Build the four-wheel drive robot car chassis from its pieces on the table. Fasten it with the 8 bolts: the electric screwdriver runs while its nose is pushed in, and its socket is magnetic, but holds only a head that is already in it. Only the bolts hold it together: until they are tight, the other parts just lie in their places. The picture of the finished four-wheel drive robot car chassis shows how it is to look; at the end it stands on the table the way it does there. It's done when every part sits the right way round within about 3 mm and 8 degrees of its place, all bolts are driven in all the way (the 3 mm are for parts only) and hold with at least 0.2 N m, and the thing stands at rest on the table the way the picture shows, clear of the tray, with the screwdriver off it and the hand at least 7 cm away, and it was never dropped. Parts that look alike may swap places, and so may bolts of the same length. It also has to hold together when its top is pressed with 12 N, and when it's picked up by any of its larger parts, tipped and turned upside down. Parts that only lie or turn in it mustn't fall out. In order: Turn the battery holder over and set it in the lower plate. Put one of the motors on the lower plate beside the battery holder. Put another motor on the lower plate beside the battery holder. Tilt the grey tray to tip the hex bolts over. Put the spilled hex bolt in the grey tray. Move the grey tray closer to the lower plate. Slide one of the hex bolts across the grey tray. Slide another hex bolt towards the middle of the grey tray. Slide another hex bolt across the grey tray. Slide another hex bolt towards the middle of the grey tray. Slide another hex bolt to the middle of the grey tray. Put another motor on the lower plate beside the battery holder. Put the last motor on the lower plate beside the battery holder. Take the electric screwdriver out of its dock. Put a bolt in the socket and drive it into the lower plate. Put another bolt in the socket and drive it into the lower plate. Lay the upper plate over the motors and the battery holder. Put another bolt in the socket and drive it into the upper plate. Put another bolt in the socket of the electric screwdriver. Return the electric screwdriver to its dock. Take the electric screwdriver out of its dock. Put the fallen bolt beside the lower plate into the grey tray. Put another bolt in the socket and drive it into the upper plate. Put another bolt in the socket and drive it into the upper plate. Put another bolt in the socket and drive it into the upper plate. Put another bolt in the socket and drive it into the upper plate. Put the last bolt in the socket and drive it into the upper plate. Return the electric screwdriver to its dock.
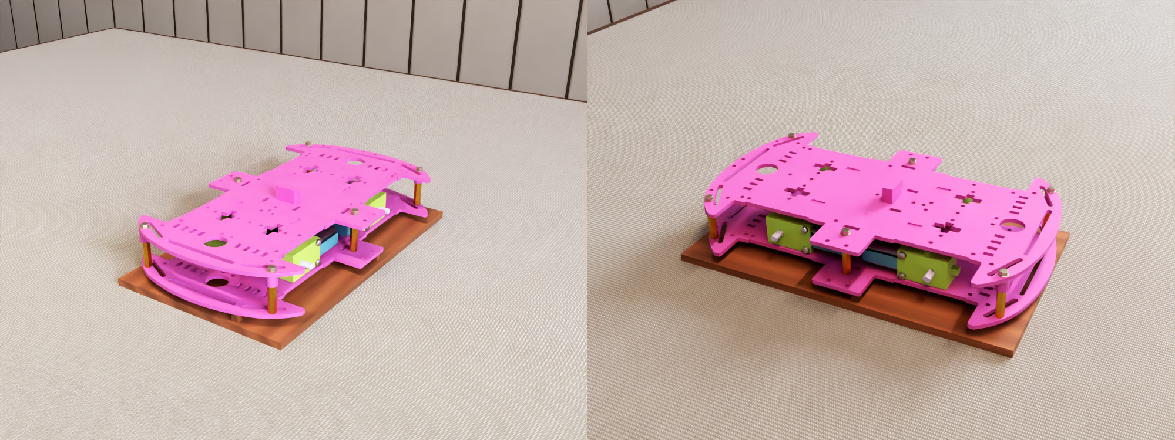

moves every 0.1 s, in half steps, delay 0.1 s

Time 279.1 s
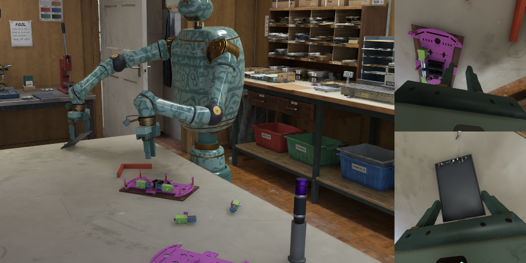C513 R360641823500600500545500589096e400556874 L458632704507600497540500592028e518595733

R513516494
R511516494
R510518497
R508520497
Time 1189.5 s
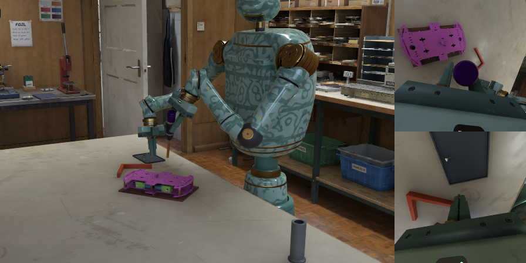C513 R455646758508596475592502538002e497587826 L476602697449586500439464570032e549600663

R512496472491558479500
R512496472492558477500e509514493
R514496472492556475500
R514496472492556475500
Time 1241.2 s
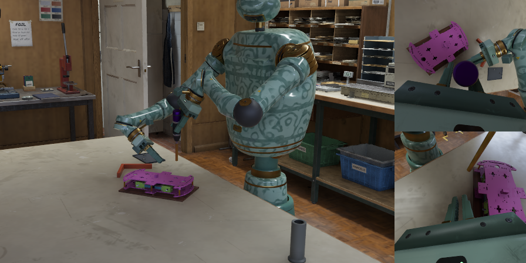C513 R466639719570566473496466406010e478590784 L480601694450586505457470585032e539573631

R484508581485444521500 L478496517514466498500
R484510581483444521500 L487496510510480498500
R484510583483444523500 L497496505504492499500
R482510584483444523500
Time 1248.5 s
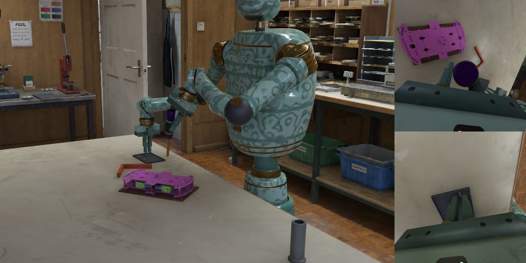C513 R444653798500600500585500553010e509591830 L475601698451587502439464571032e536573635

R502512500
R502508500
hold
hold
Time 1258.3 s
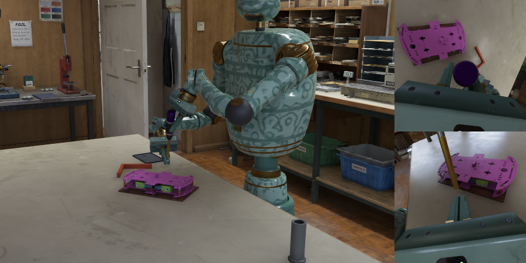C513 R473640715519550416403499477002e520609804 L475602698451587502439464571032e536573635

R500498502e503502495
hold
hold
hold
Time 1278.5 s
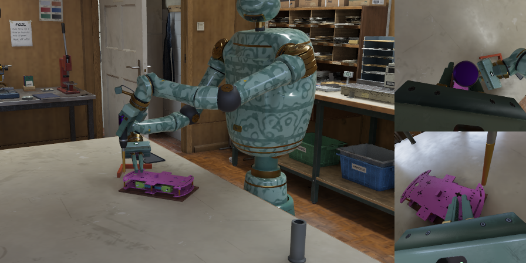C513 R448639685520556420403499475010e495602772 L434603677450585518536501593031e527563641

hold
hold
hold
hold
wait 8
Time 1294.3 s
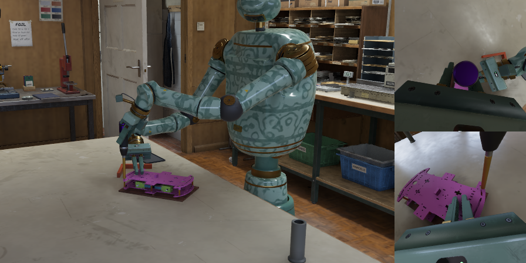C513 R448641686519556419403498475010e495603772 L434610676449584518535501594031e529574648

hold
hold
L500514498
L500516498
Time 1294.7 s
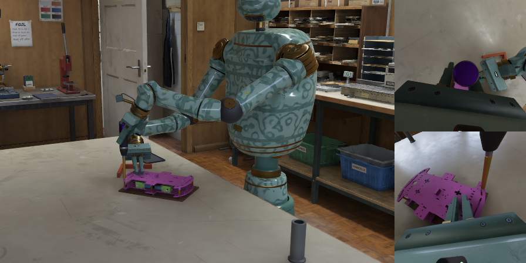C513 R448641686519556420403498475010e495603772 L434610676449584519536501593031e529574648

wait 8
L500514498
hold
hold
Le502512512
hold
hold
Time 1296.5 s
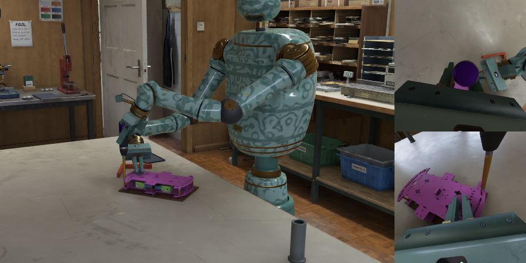C513 R448641685519556419403498475010e495603772 L434610676449584519536501593031e530576649

L502504498
L502500500
L502498500
L502496500
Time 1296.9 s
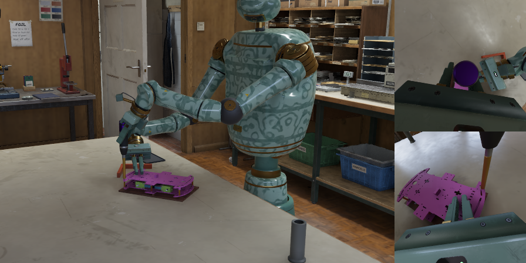C513 R448641685519556419403498475010e495603772 L434609676449584519536501593031e530575649

L500490500
L500482500
L502474500
L502474500
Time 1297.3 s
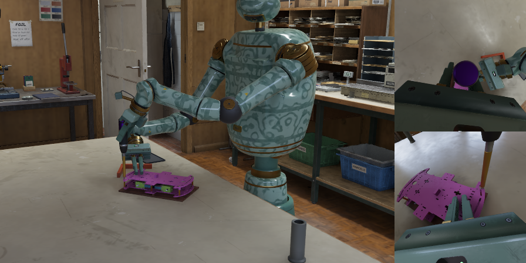C513 R448641685519556419403498475010e495603772 L434606676450585518536501593031e529574649

L500478500
L500482502
L500490502
hold
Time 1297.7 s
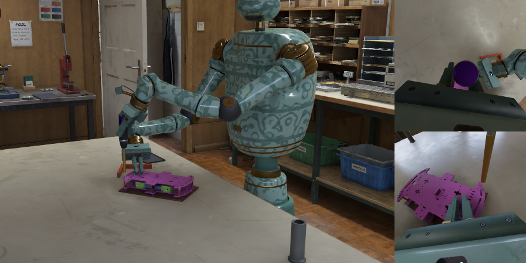C513 R448641685519556419403498475010e495603772 L434603676450585518536501593031e528573649

hold
hold
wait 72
R503496504502498502500
R503476508501496506500
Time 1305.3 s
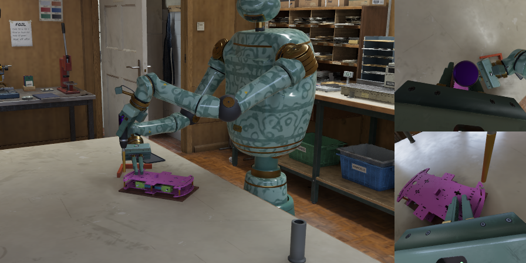C513 R448641686520557420403498475010e495603772 L434603676450585518536501593031e528573649

R502464516500488514500 L509496505502494500500
R503480534501474530500 L528494512506482499500
R501498548501464544500 L548496521512468496500
R502506552501460548500 L564496533519456493500
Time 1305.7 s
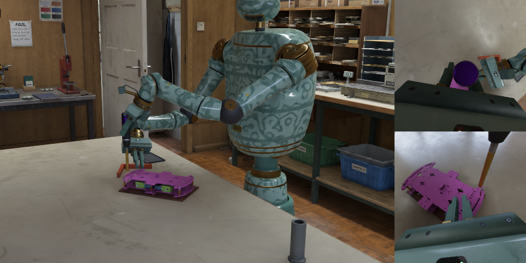C513 R448637693520561424412477458010e494603779 L440602679449584516522496597031e532577647

R500506553501460546500 L573496539521450493500
R498506553501460546500 L577496539521448493500
R500506553503458548500 L577496539523446492500
R500508553503458548500e507500529 L577498539523446492500
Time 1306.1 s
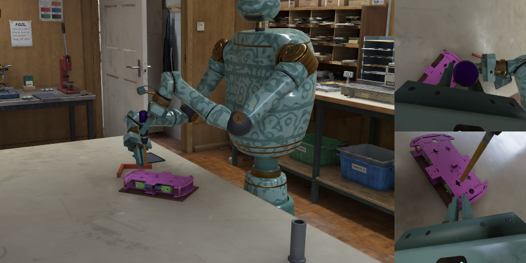C513 R448639705519570431443451434010e494602787 L456602687448585509482479596031e539588649

R500506551501456544500 L573498539521448493500
R498506553502454542500 L573500539521448493500
R498504553502454542500 L566498534519452493500
R500506555504452540500 L548496525513464494500
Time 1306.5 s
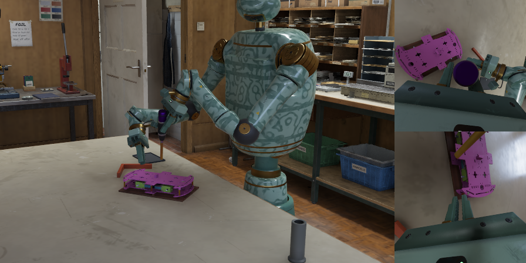C513 R448641718516578439494439421010e495602794 L473601697450587503445465576031e546597659

R500508555504452538500 L531496516510476497500
R498508555503450536500 L515498508
R498508555505450536500e502496528
R498504553506450538500
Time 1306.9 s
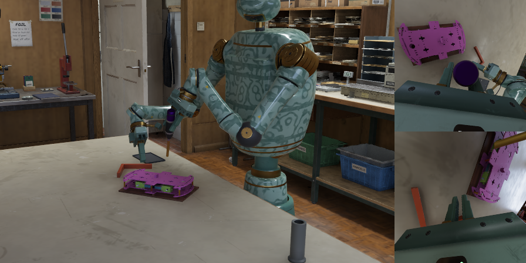C513 R447643730515584448541447426010e495600802 L476601698451587502439464570031e548599663

R498504553505448536500
R498504553505448534500
R498506553505446532500
R500506555507446529500e506490525
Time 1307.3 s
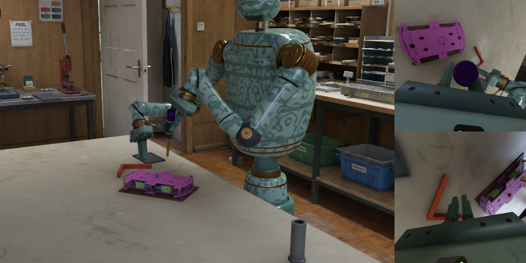C513 R446644741512589455575462445010e496598809 L476601698451587502439464570031e548599663

R500504553506444527500
R498504553508442525500
R498506555508442525500
R498506553508444523500e508492523
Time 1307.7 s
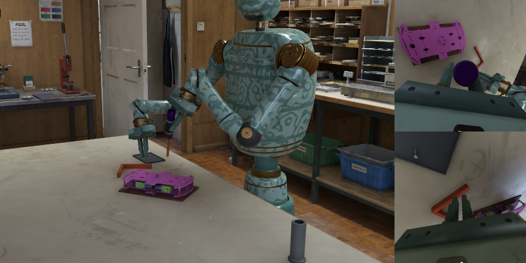C513 R445645754510594467598485488010e497595815 L476601698451587502439464570031e548599663

R498506553508444523500
R498506553508442523500
R500506555509442521500
R500504553509440517500
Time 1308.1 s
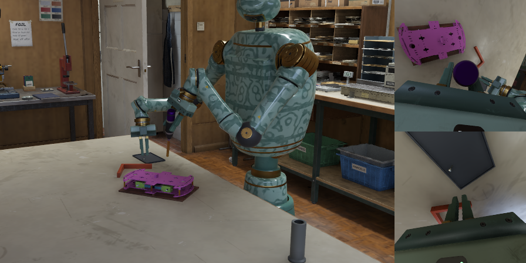C513 R445646766507597477595500532010e499593821 L476601698451587502439464570031e548599663

R500504553508440515500e505490521
R498504553510440513500
R498504553512440512500
R496504555512440512500
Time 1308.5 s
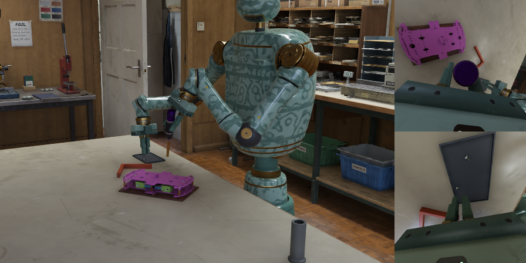C513 R444647777506599487570505571010e500589826 L476601698451587502439464570031e548599663

R498506553510440511500e509488519
R498504553512438510500
R498502551512442510500
R498502543509452509500
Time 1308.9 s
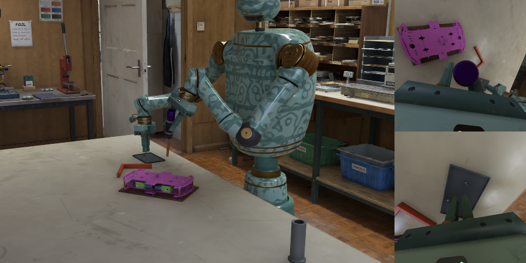C513 R443648787503600496536502593010e502586831 L476601698451587502439464570031e548599663

R501502530507466505500
R500500514502484502500
hold
hold
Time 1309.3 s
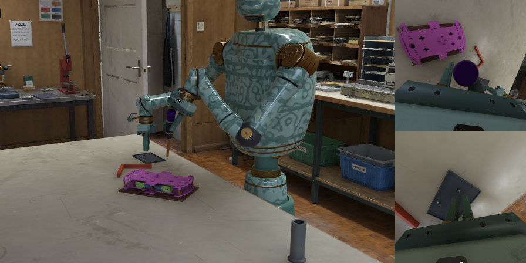C513 R443649791501600499520500598010e503584833 L476601698451587502439464570031e548599663

hold
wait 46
R500506500
R500520502e508516489
R500526500500498500500
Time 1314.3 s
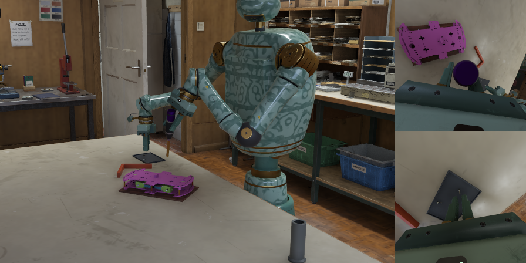C513 R443651791501600499521501598010e503586832 L476601698451587502439464570031e548599663

R502522500
R502516500
R500512502
R500508500
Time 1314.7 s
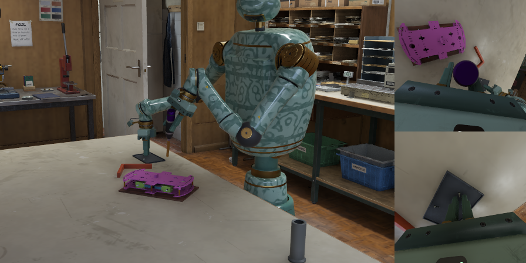C513 R443655791501600499520500598010e504588830 L476601698451587502439464570031e548599663

R500502500
hold
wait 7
R500498500500500500497
hold
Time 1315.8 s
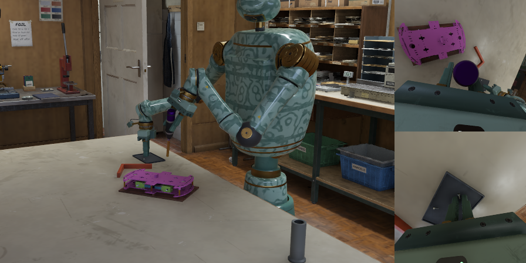C513 R443655791501600500520500598010e504588830 L476601698451587502439464570031e548599663

hold
hold
hold
R498498500
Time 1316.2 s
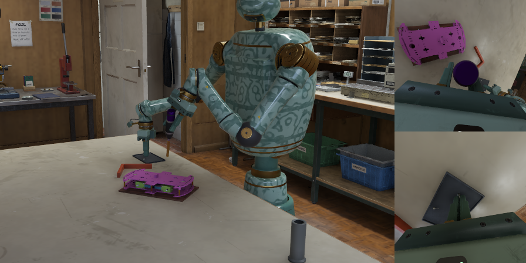C513 R443655791501600500520500598003e504588830 L476601698451587502439464570031e548599663

R494500501
hold
R498500502
R500500502500500500497
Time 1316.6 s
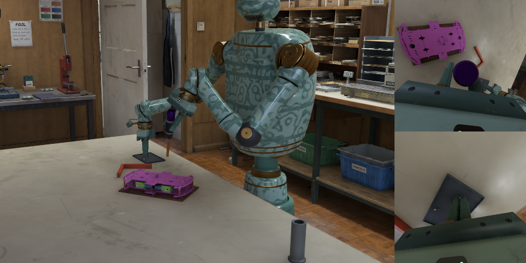C513 R442655792501600500520500598003e503588830 L476601698451587502439464570031e548599663

R500500500
hold
R502492500500500500507
R502482500
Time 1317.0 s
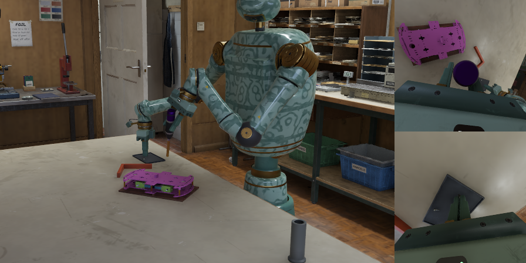C513 R442654792501600500520500598002e503588830 L476601698451587502439464570031e548599663

R500472502
R500464502
R502466500
R500472500
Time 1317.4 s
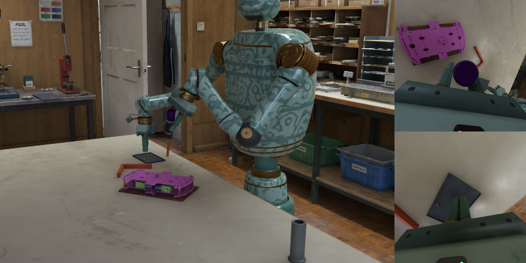C513 R442647792501600500520500598003e502584833 L476601698451587502439464570031e548599663

R500482500
hold
hold
hold
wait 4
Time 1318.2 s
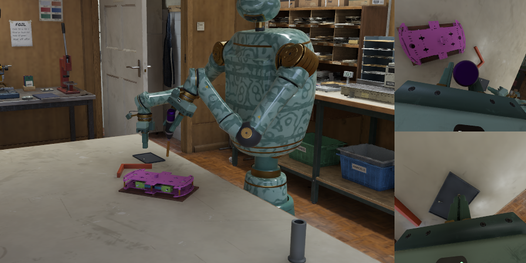C513 R442646792501600500520500598003e501583834 L476601698451587502439464570031e548599663

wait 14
R502498498500500500490
R506498489498516498500e501510494 L502500498
R512498476493538495500 L501504496
R515500467491552491500
R514498461490556489500 L502500500
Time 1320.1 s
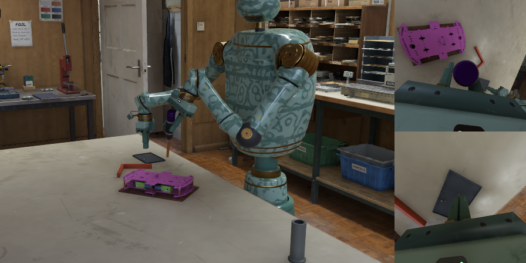C513 R444645787504600495543503590002e502585832 L476602698451587502439464570031e548600663

R516498459488558488500
R516496461488558490500e507512491
R517496463488558490500 L502496500
R515498463488560488500
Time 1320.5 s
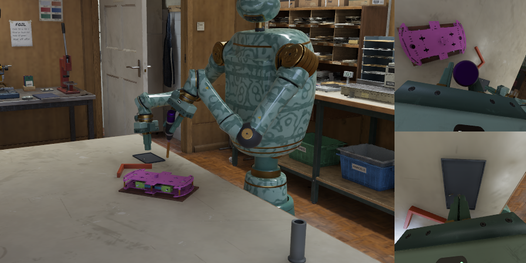C513 R447645779507598483579504561002e502587830 L476602698451587502439464570031e548599662

R515498463490558485500
R515498463492558485500e509514491
R515498465491558483500
R517498463491556479500
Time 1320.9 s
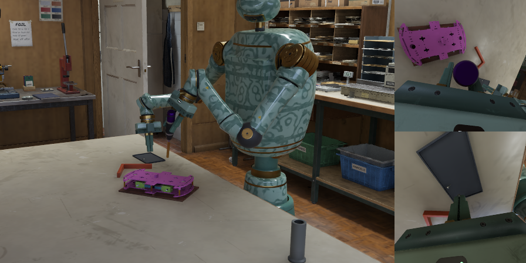C513 R451645771509596473598497520002e504589829 L476602697451587502439464570031e548599663

R517498463492556477500
R517498463492556475500
R517496463492554475500e508514489
R515496463492554475500
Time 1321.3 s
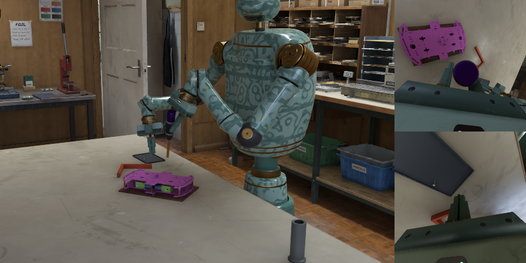C513 R454645764512592464597481483002e505592827 L476602698451587502439464570031e548599662

R515496463492554475500
R517498463492554473500
R515498463493552471500
R515496463495552468500e510514486
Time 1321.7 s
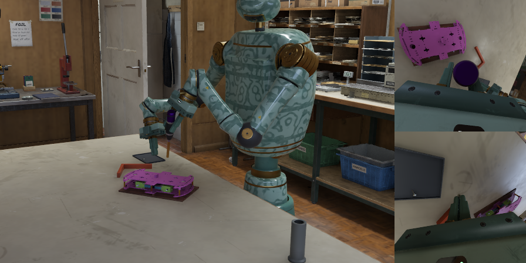C513 R458645756513587453576461448002e507594825 L476602698451587502439464570031e548599662

R514496461495550466500
R517498463495548466500
R515496463495548464500
R514496461494548462500
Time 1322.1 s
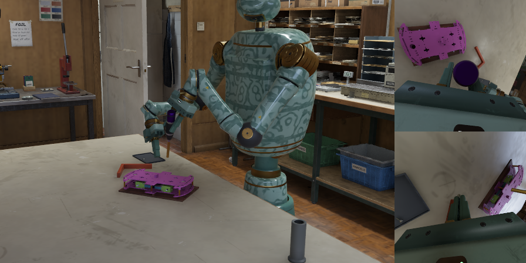C513 R461644748516582445539443427002e508596822 L476602698451587502439464570031e548599662

R514496461496548462500e510514484
R515496463496546462500
R515496465494544460500
R517496465496546458500
